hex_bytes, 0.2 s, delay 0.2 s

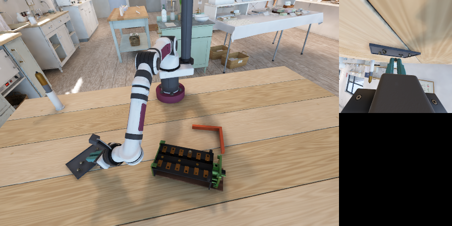R -320 501 327, -80 52 29, -35 -1 -94, 8. Camera 539, -3 66 75, 100 4 0

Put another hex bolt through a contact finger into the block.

7DA84D65172CA208E3FFF
